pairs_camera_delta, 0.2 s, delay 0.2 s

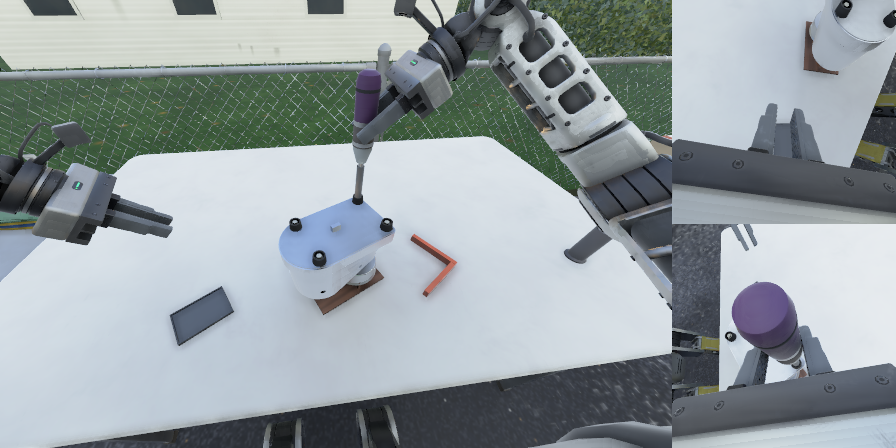R 45 -157 370, -74 53 41, -11 -71 70, 36. L -294 2 379, 58 33 75, 45 64 -63, 18. Base. Head -7 45. Camera 496, 0 -71 -71

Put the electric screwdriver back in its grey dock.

R: position x=+8 y=-13 z=-12 rotation rx=-0.2 ry=+3.5 rz=+3.3 grip=-10 | L: position x=+0 y=+0 z=+0 | base forward=+0 left=+0 turn_left=+0.0 | head pan=+0.1 tilt=+0.1
